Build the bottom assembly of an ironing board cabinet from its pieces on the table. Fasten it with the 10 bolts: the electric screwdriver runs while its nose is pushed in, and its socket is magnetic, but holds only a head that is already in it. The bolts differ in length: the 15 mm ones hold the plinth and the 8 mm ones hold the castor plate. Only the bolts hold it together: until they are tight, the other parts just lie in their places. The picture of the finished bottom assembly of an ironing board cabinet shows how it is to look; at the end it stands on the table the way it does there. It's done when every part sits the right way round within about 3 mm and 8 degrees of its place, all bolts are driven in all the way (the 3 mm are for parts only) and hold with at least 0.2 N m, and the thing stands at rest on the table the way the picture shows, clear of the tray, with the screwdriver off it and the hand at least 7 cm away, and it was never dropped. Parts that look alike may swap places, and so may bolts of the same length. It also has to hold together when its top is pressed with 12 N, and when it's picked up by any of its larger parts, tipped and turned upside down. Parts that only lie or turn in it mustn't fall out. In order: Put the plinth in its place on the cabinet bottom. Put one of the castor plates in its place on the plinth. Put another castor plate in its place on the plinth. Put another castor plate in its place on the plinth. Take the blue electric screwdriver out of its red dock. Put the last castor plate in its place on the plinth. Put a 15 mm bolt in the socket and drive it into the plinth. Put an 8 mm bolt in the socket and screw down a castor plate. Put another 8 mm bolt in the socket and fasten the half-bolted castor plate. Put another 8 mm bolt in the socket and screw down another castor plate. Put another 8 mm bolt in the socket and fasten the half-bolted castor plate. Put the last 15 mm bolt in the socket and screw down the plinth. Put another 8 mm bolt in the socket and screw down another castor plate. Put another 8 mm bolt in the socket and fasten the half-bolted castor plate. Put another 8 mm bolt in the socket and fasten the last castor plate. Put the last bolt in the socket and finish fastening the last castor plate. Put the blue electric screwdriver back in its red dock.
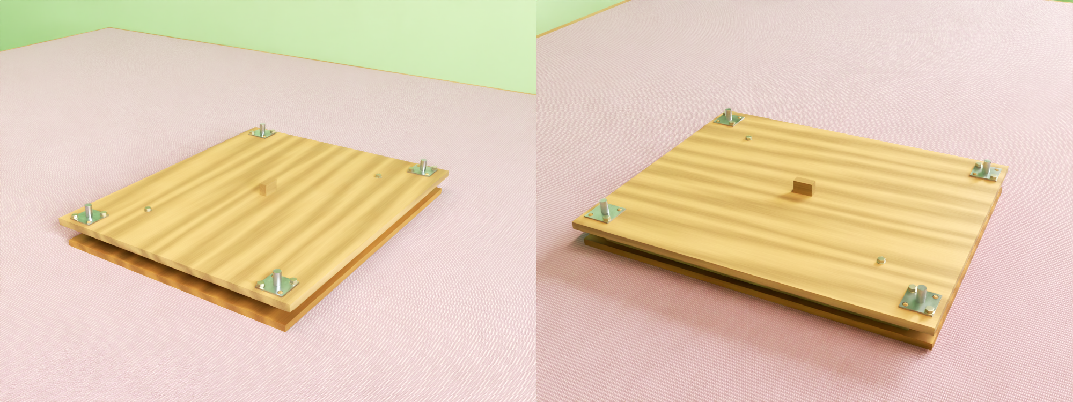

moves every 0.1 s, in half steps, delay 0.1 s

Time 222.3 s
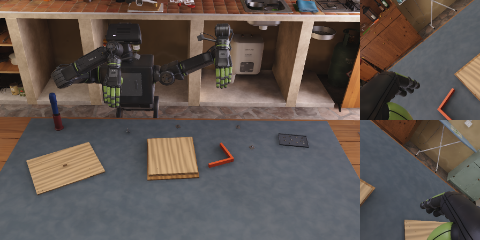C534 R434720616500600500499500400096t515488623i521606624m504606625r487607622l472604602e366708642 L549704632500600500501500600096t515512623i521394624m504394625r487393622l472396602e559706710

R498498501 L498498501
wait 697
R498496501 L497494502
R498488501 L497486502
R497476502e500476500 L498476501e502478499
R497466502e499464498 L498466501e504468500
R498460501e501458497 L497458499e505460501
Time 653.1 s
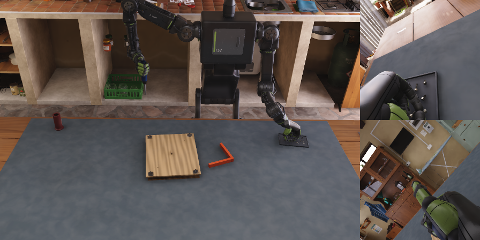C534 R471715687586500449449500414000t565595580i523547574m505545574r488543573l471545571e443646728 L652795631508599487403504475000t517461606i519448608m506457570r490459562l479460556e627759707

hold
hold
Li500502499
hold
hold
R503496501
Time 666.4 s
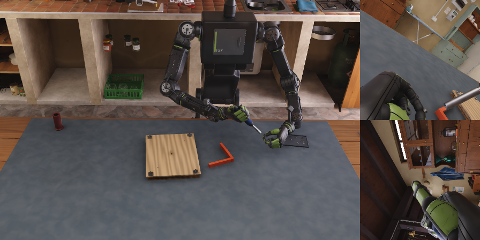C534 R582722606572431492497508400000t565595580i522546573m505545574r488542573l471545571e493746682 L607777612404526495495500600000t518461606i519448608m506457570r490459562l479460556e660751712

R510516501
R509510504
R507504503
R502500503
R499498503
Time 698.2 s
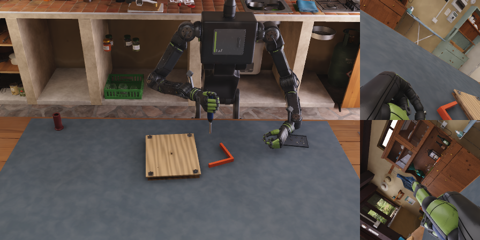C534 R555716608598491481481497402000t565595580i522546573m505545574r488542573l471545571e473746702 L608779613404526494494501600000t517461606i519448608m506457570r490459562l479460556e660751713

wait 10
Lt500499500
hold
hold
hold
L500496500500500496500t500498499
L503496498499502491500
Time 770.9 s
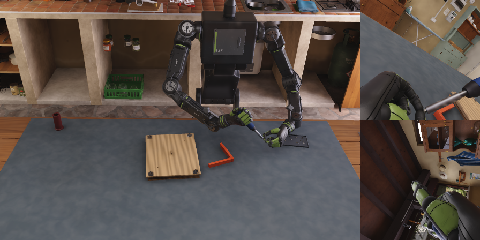C534 R585725610571432518514488402000t565595580i522546573m505545574r488542573l471545571e495737669 L607776611404526494494502600000t518460606i519448608m507456570r490460562l479461557e663749712

L497498502504504500500
L498498501495494499500
L497498502495496499500
L494498501505508501500
L496498500507506500500
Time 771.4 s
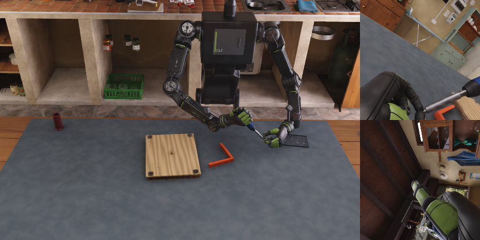C534 R585725610571432518514488402000t565595580i522546573m505545574r488542573l471545571e495737669 L606776612403526495495501600000t518460606i519448608m507456570r490460562l479461557e663749710

L498500501495492499500
hold
L497498502500500500500
L497496499505508501500
R498496501 L498496501507510500500
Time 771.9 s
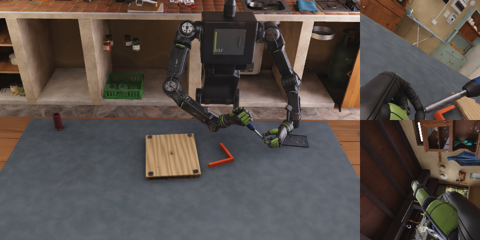C534 R585725610571432518514488402000t565595580i522546573m505545574r488542573l471545571e495737669 L605776611403526495495500600000t518460606i519447608m507456570r490460562l479461557e662749710

L501496502509510499500
L501496502507508500500
L502494503500502500500
L500494504492492498500
L500494504487484498500
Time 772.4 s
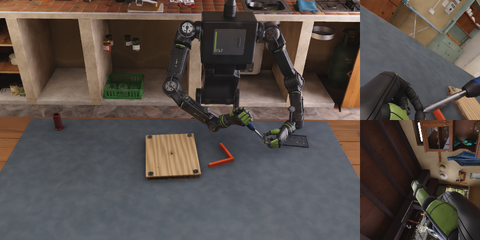C534 R585725610571432518514488402000t565595580i522546573m505545574r488542573l471545571e495737669 L606776612403525502501496600000t518460606i519447608m507456570r490460562l479461557e664748708

L499496505485482498500
L499496503493490500500
L499496503505506501500
L500496500511514503500
L502498499513516502500
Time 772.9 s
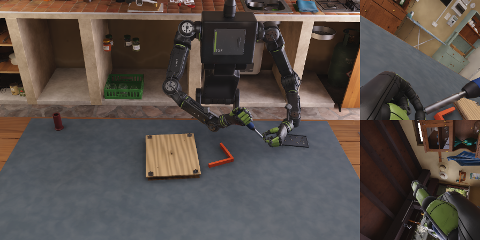C534 R585725610571431518514488402000t565595580i522546573m505545574r488542573l471545571e495737669 L606775612404526494495501600000t518460606i519447608m507456570r490460562l479461557e663749711

L499496503507508500500
L499496503496496498500
L498498504492492498500
L499500503
L499502503
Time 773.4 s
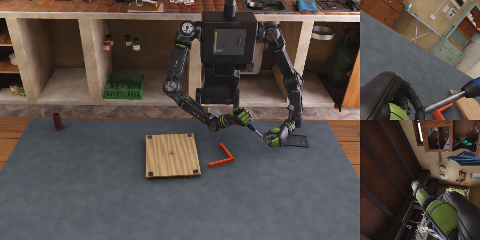C534 R585725610570431518514488402000t565595580i522546573m505545574r488542573l471545571e495737669 L607775612403526496496500600000t518460606i519447608m507456570r490460562l479461557e663749711

L500504500
L503508501
L507510503
L508510505
L507506503
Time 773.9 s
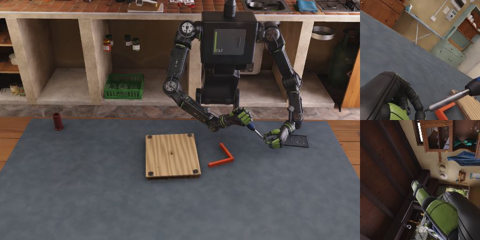C534 R585725610571432518514488402000t565595580i522546573m505545574r488542573l471545571e495737669 L608778612403526496496500600000t518460606i519448608m507456570r490460562l479461557e662749711

L504504502t500499499i500502499
Lm499500499
hold
hold
hold
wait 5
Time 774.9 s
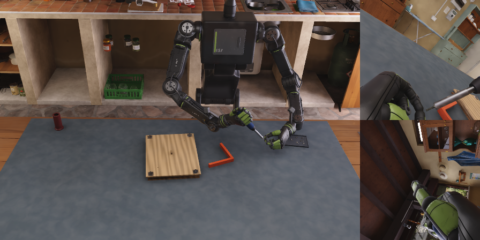C534 R585725610571432518514488402000t565595580i522546573m505545574r488542573l471545571e495737669 L609779612403526496496500600000t518460606i519449607m506456570r490460562l479461557e662750711

hold
hold
hold
hold
hold
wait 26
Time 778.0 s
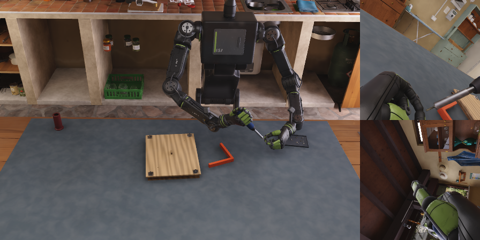C534 R585725610571432518514488402000t565595580i522546573m505545574r488542573l471545571e495737669 L609779612403526496496500600000t518460606i519449607m506456570r490460562l479461557e662750711

hold
hold
hold
hold
hold
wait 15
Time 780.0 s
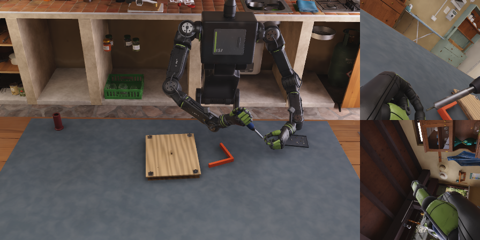C534 R585725610571432518514488402000t565595580i522546573m505545574r488542573l471545571e495737669 L609779612403526496496500600000t518460606i519449607m506456570r490460562l479461557e662750711

hold
hold
hold
hold
hold
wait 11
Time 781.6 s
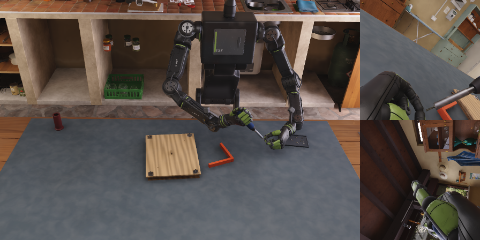C534 R585725610571432518514488402000t565595580i522546573m505545574r488542573l471545571e495737669 L609779612403526496496500600000t518460606i519449607m506456570r490460562l479461557e662750711

hold
hold
hold
hold
hold
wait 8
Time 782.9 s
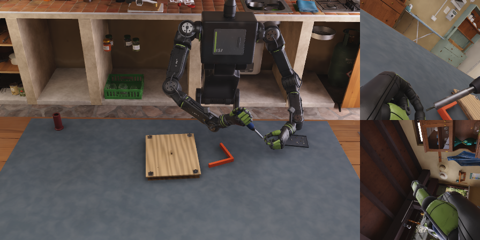C534 R585725610571432518514488402000t565595580i522546573m505545574r488542573l471545571e495737669 L609779612403526496496500600000t518460606i519449607m506456570r490460562l479461557e662750711

hold
hold
hold
hold
hold
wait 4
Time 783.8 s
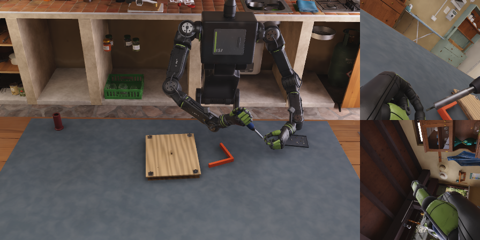C534 R585725610571432518514488402000t565595580i522546573m505545574r488542573l471545571e495737669 L609779612403526496496500600000t518460606i519449607m506456570r490460562l479461557e662750711

hold
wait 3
R497494502
R494492501
R489488502500502500500
R480486505501506502500
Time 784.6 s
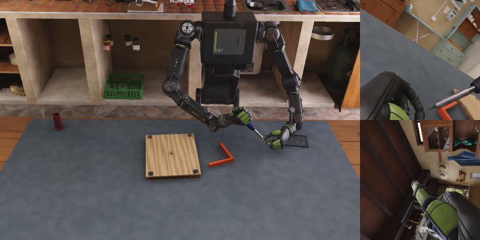C534 R584724610571432518513488402000t565595580i522546573m505545574r488542573l471545571e494737669 L609779612403526496496500600000t518460606i519449607m506456570r490460562l479461557e662750711

R469484510501510506500
R457484514505514511500e441494522
R446484519505518516500
R438486521506522517500
R436488522507526519500
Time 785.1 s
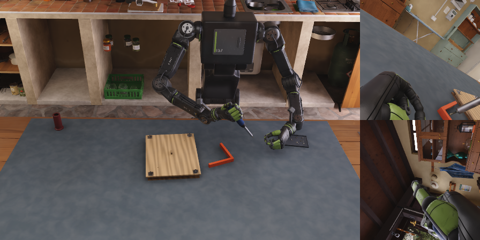C534 R574721612579438506502493400000t565595580i522546573m505545574r488542573l471545571e482736675 L609779612403526496496500600000t518460606i519449607m506456570r490460562l479461557e662750711

R436490522506528522500
R436490518506528522500
R437492515508526521500
R438494514508526521500
R438496514506528522500e462492561
